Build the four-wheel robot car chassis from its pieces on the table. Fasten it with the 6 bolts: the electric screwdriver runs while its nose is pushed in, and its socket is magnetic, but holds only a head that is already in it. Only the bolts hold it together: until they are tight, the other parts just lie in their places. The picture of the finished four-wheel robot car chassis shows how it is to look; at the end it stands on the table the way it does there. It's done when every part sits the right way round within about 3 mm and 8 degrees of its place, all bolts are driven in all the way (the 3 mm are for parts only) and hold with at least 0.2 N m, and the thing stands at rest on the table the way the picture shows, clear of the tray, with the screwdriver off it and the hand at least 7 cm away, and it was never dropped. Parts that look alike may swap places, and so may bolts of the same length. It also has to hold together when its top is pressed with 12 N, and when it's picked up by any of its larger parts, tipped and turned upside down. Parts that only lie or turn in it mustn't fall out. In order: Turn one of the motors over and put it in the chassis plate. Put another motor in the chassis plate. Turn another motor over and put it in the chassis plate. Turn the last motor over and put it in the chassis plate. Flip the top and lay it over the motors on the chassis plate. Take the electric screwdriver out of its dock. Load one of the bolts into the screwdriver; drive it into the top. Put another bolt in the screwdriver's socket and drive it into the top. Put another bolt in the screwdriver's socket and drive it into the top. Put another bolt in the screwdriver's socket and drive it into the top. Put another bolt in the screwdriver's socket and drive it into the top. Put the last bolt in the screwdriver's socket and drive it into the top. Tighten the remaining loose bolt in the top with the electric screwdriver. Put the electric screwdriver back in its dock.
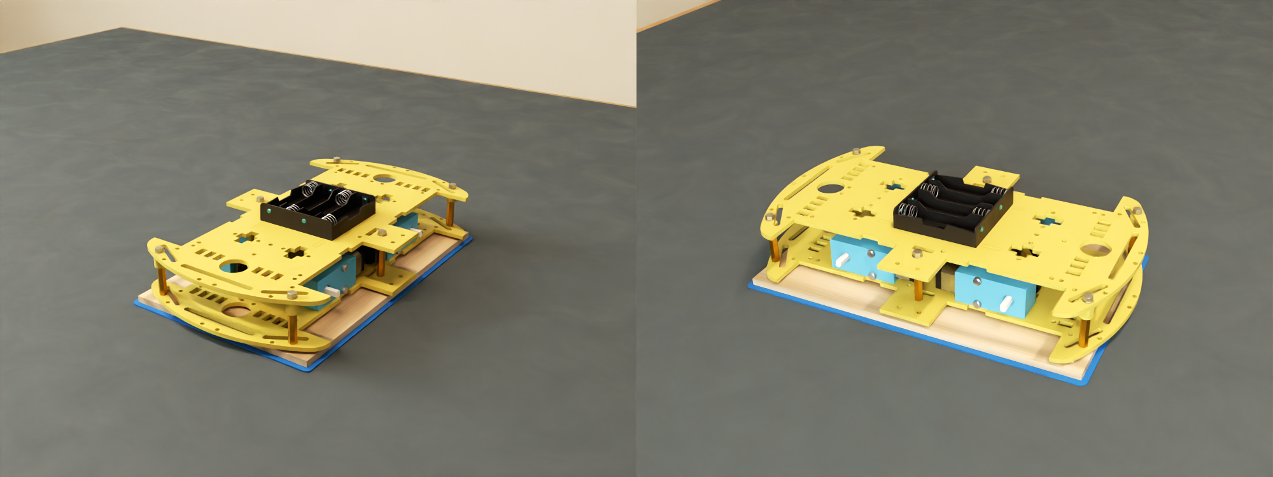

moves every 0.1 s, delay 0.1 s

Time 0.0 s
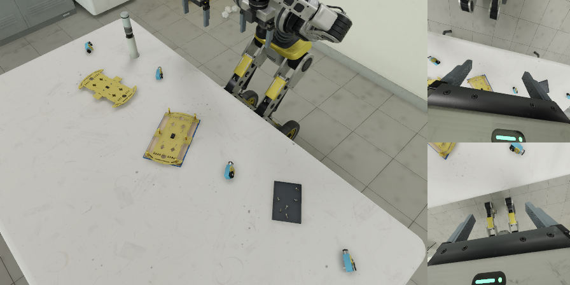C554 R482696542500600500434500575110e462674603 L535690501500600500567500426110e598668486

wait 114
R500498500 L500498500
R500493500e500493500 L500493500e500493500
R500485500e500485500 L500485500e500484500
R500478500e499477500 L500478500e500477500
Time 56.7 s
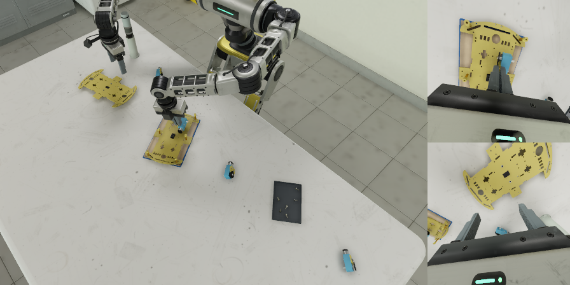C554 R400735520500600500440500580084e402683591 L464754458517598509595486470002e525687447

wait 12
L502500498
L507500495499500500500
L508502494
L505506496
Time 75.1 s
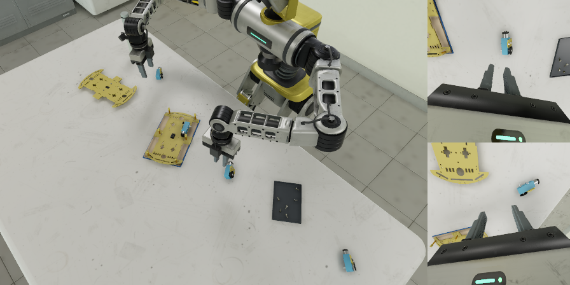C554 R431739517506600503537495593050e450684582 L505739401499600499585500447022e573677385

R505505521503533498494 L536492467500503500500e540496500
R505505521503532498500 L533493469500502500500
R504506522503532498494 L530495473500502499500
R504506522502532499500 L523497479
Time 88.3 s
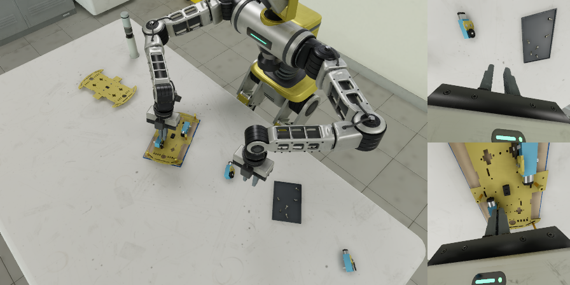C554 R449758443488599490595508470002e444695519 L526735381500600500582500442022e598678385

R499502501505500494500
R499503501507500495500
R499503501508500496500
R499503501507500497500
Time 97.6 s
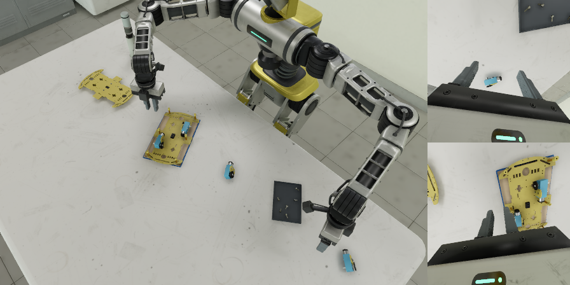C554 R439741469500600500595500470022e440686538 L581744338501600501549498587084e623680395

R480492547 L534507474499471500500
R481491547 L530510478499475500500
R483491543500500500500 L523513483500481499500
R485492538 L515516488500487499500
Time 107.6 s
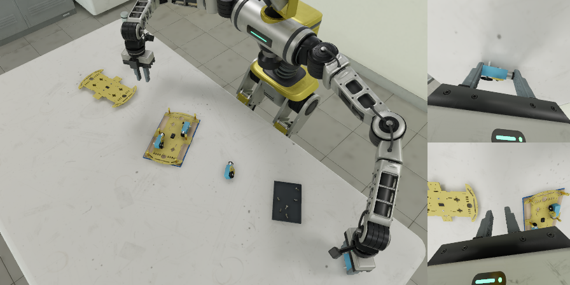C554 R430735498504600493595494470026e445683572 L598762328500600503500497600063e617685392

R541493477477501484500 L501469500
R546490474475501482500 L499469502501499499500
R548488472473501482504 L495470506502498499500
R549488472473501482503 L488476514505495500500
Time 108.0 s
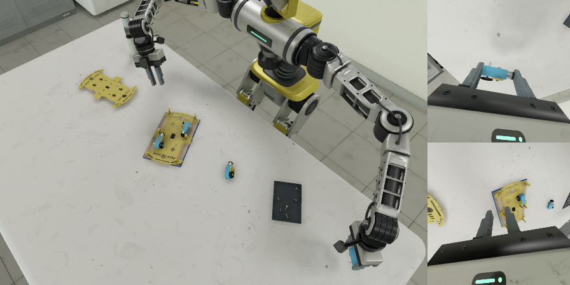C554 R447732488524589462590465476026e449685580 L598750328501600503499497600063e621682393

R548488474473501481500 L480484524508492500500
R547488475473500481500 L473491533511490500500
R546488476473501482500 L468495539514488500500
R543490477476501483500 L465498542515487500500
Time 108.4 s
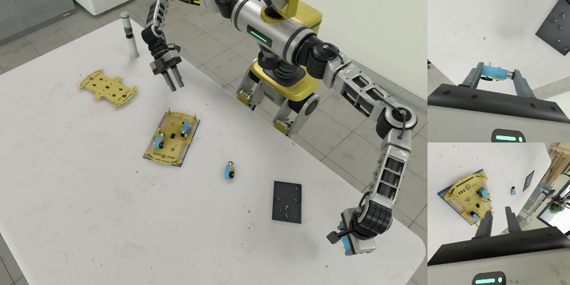C554 R467727476544558432577436495029e452688585 L590742338500599514488486598063e622681394

R539492478479501486500 L464498544515487500500
R531494479484501490500e497521487 L464496544515486500500
R523496481490501493500 L463494544515486500500
R515499485495500496500 L462494543516486500500
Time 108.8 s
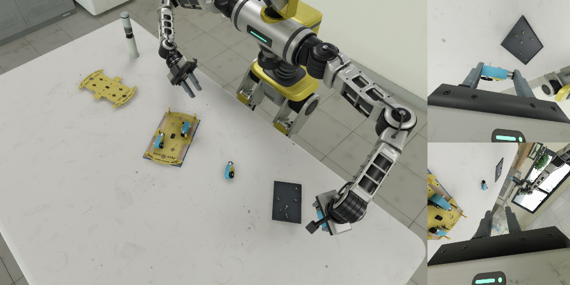C554 R484723467551525418563424516029e452697583 L575741356496594534469467589063e622681394

R508500490 L463496543516487500500
R503501494 L463497543515487500500e495499497
L462496543515486500500
L461495543515486500500
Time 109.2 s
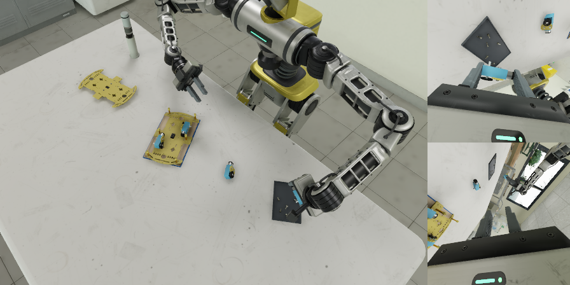C554 R488723462552520417560422519029e451700578 L560739375489585552453449572063e620682393

L461494544515486500500
L460493544515486500500
L460492543515486500500
L462492542515486500500
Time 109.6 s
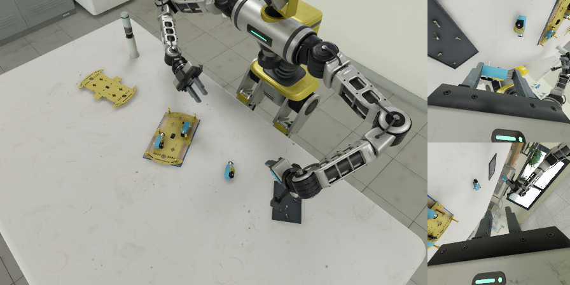C554 R488723461552520417560422519029e451700578 L544736394478572566440437549063e618683392

L463492541515485500500e495500497
L464493540515485500500
L463493539515486500500
L463495539515486500500
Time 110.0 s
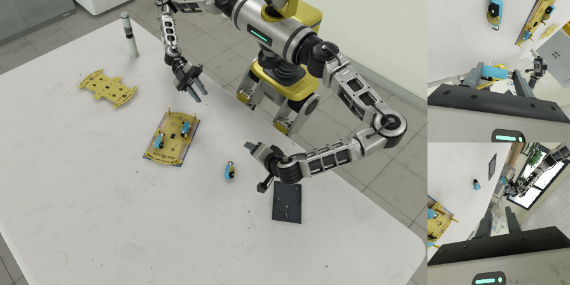C554 R488723462552520417560423519029e451700578 L529733412464557574432430521063e616684391

L462496539515485500500
L463496539515485500500
L463495538514486500500e482508494
L462494537514486500500
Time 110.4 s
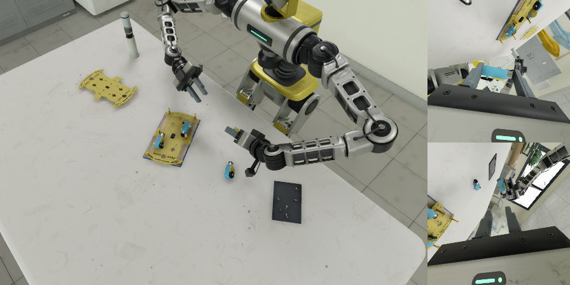C554 R488723462552520417560423519029e451700578 L513731429449541576430430491063e610688389

L461494537514485500500
L464495536514486500500
L468495532512488500500
L475496525509490500500
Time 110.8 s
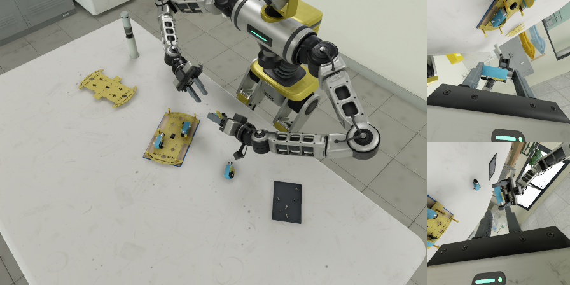C554 R488723462552520417560423519029e451700578 L498728446435526571434435463063e600693387

L483498516507493500500
L490499509504496500500
hold
L499500501500499500500
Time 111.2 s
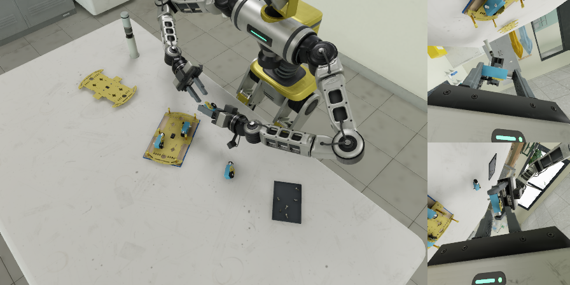C554 R488723462552520417560423519029e451700578 L490727454428519567438440450063e593699387

hold
hold
hold
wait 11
R501500499500501500493
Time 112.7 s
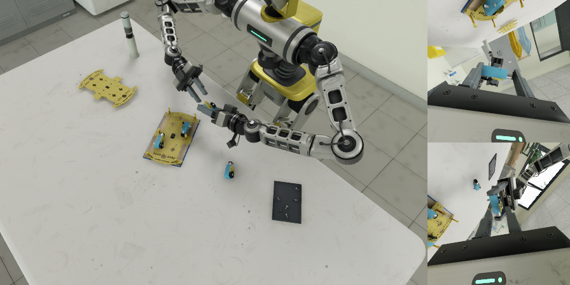C554 R488723462552520417560423519029e451700578 L490727454427519566438440449063e593699387

R504500495499501500500
R507499491498501500500
R508500488498502499500
R508500489
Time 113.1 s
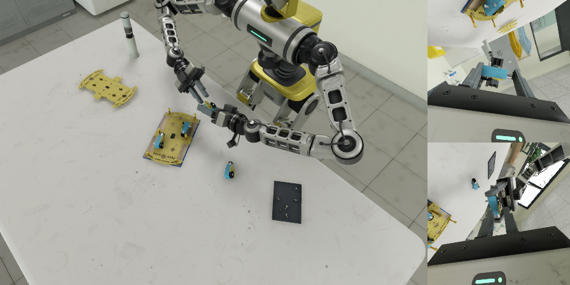C554 R490723459550518416561423520022e450701576 L490727454427519566438440449063e593699387

R506501492
R503500495
R501501498
hold
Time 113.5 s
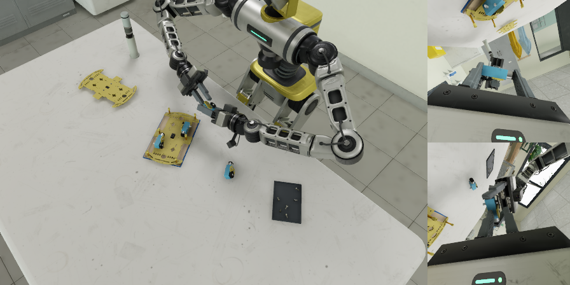C554 R492723456550517415560422519022e449703572 L490727454427519566438440449063e593699387

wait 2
R500500500499500500478
hold
R500500500500500500500
hold
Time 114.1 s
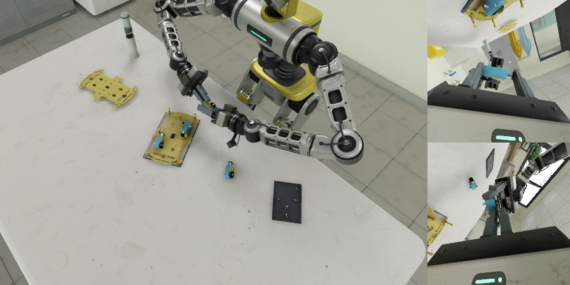C554 R492723456550517415560423520002e449703572 L490727454427519566438440449063e593699387

hold
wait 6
L500501500500500500520
hold
hold
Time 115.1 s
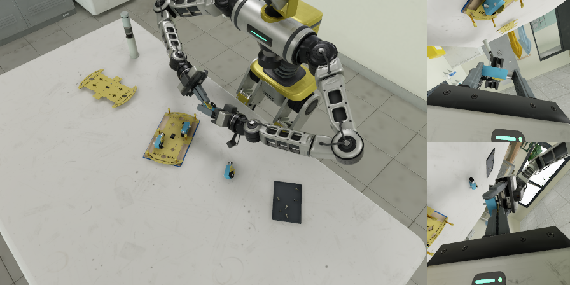C554 R492723456550517415560423520002e449703572 L490727454427519566438440449071e593699387

hold
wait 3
L501499499
L502499497
L507498494
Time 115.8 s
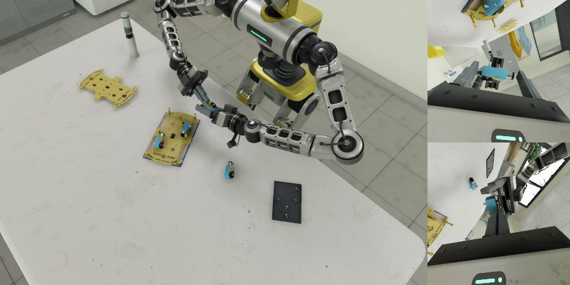C554 R492723456550517415560423520002e449703572 L490727454427519566438440449083e593699387

L512498490
R500500501 L516498485497501501500
R499500502 L519499482494503502500
R497499505501500501500 L518499481489506505500
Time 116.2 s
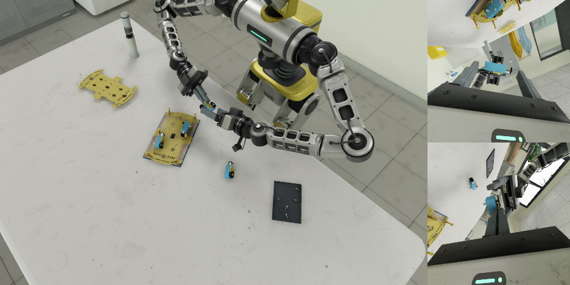C554 R492723456550517415560423520002e449703572 L496726448428520566438438452083e599697388

R494499508502500501500 L515500483483508507500
R489502508506499504500 L511501484478510509500
R485505507511499507500 L508502484475512511500
R482509504517499511500e489467493 L507503483474512512500
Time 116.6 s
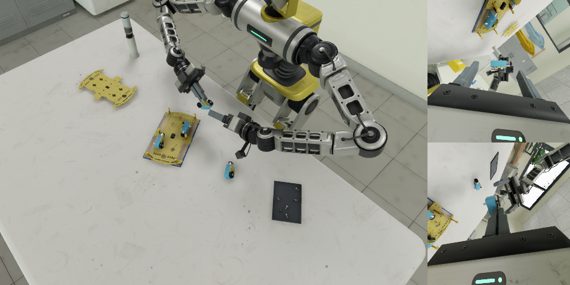C554 R489724459550525417563424515002e449699575 L502726441434530569442421479083e606692388

R480513502522499514500 L507503483473512511500
R477516499525499516500 L507503483473512511500
R476517498526499517500 L507504483473513511500
R475517498527499517500 L506504482473513511500
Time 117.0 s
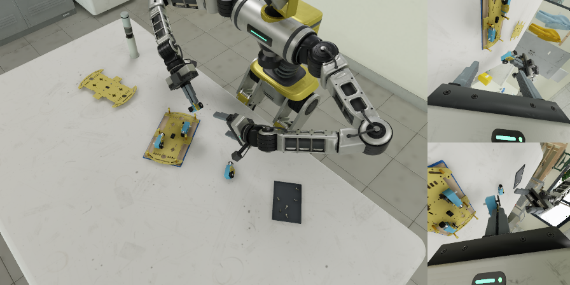C554 R480730460542559432578437494002e444685569 L505728434439546565458412522083e608688388

R476516499527500518500 L506504482473513512500
R476514500527499518500 L506503482474514511500
R476512501527499517500 L506502483475516510500
R476512501527499517500 L506503483477519509500
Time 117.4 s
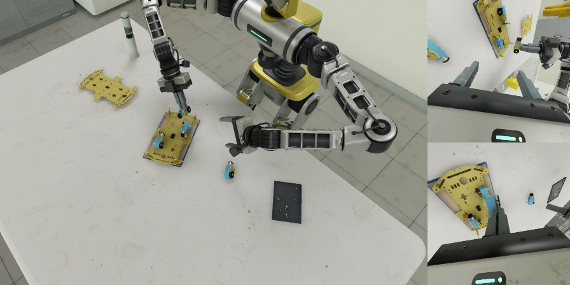C554 R469736460524590463590465475002e440676552 L507729426443560557482424562083e609686388

R476512500527499518500 L507503484478521508500
R477512499525498517500 L508503484479523507500
R480512499523498514500e513490451 L508503484479524506500e494495497
R484515500518499511500 L508504484479524506500
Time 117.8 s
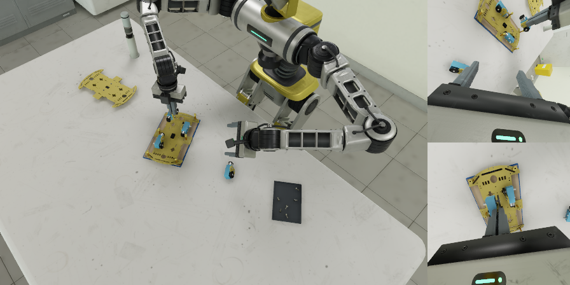C554 R458742460499600505595503470002e442668525 L511731418454572551518451585083e608684388

R488519501513499508500 L509504483479524506500
R493522501507499505500 L509504482479524506500
R498522500 L507504481479524506500
R500518500 L506504480480524506500
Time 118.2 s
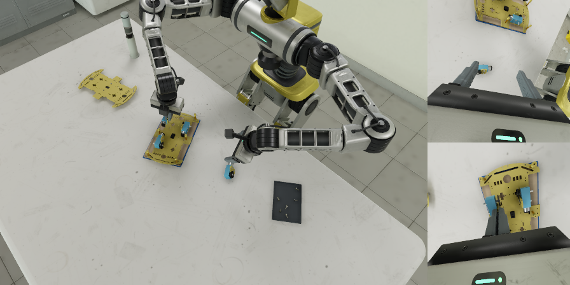C554 R454751460490598518595514471002e445671516 L514732410463583542553482583083e606683387

R500512500500500500500 L506503481480524505500
R500506500 L507503482482525504500
L508502482484527503500
L508502482486528501500
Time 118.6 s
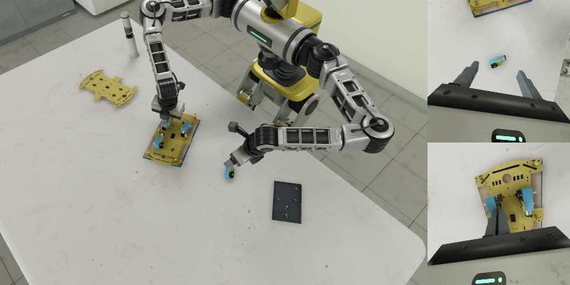C554 R454754460490598518595515471002e445673515 L516733403470590532578504563083e605683387

L508501483487529499500e490495497
L508502483488530498500
L508503483488530498500
L509504483488530497500
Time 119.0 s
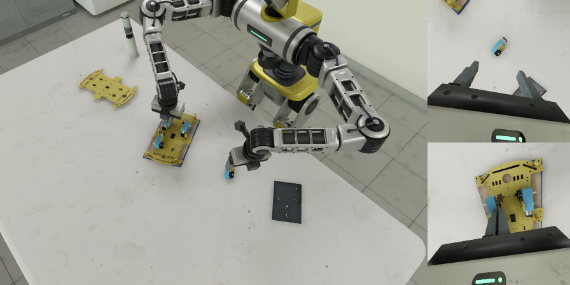C554 R454754460490598518595514471002e445672515 L520734395483595524597511522083e602681386

L510502483488531497500
L509502482489531498500
L507502482489530498500
L506501483489527498500
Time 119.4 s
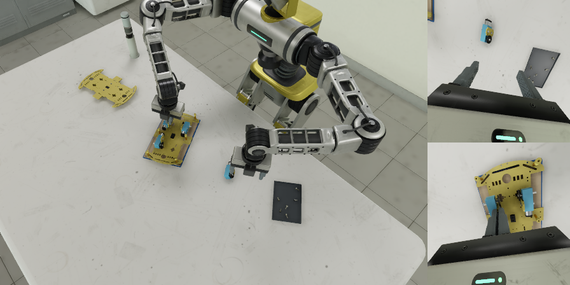C554 R454754460490598518595514471002e445673515 L523735387495599513597508475083e599681385

L506500484491524498500
L505500488493518498500
L503500492495512499500
L501500497497507499500
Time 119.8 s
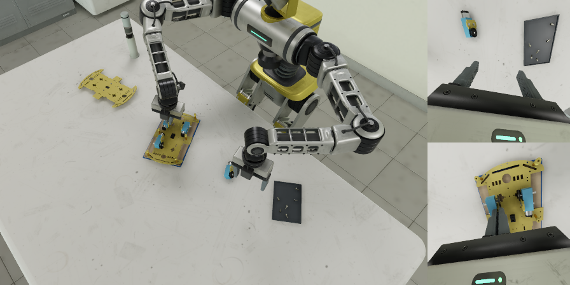C554 R454754460490598518595514471002e445672515 L525735381500600501584501446083e598681385

hold
L500500500500500500500
hold
hold
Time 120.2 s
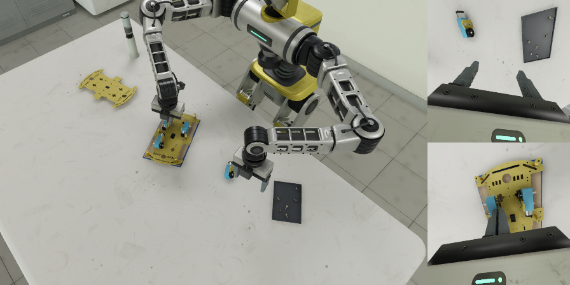C554 R454754460490598518595514471002e445672515 L526735381500600499582499442083e598681385

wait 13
R500503500
R500507501
R501508501
R501506500
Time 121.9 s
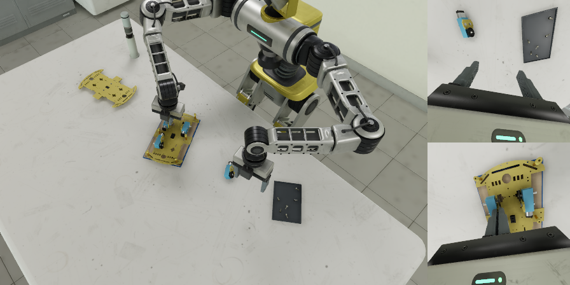C554 R454756460490598518595514472002e445673515 L526735381500600499582500443083e598681385

R502503500
R502501500
R503501499
hold
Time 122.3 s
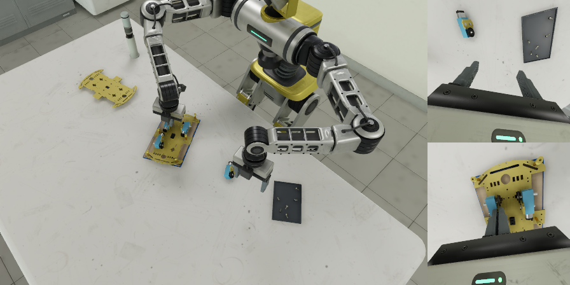C554 R455757460490598517595515471002e445674515 L526735381500600499582500443083e598681385

R501501499499500498500
R499501498498500495500
R498501497497501493500
R498501497496501493500
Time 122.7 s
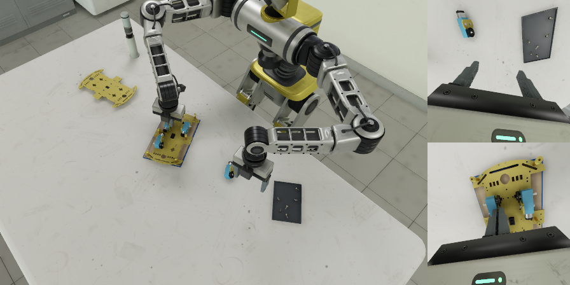C554 R455758460493598517595512471002e445675515 L526735381500600499582500443083e598681385

R499501498495500496500
R500502500494500498500
R500502501492500499500
R500502501491500499500
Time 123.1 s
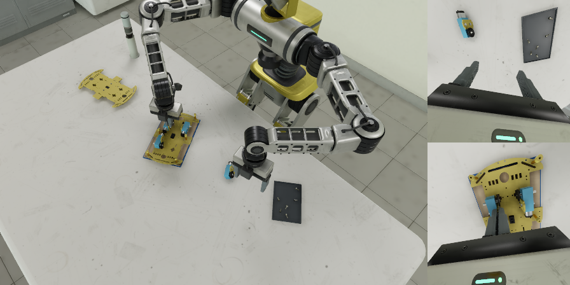C554 R454758460499599511595504470002e443676520 L526735381500600499582500443083e598681385

R500502501493500500500
R500502502496500500500
R500502502498500500500
hold
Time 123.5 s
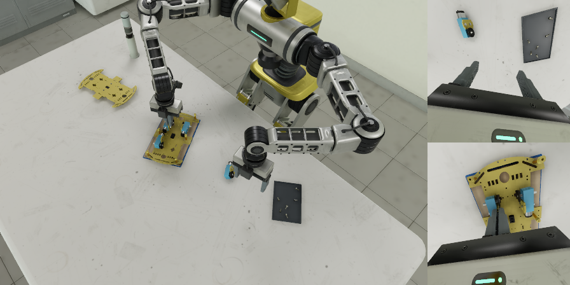C554 R454758460499600501595501470002e441676526 L526735381500600499582500443083e598681385

hold
hold
hold
hold
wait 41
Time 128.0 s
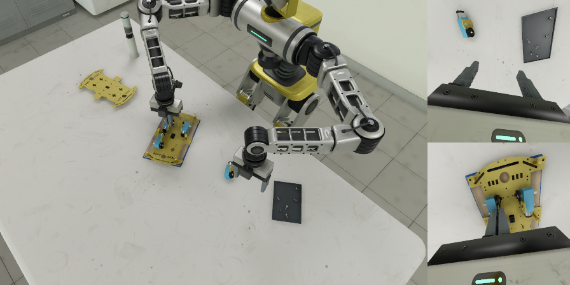C554 R454758461499600500595501470002e441676526 L526735381500600499582500443083e598681385

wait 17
R500502501500500500519
L499501501500497500500e499496500
R500501501501500500512 L497501503500493500500
R499500500 L496503506500487500500
L495505509500480500500
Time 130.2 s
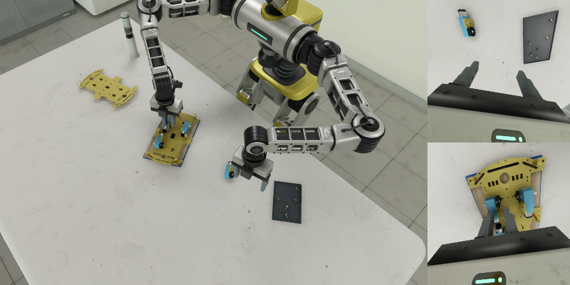C554 R454758461499600500595501470022e441675526 L525736382500600499586500449083e597680385

R500499500 L493505512500474500500
R500498500 L492506515500470500500
R500495500 L491507515500468500500
R500490499 L490507516500467500500
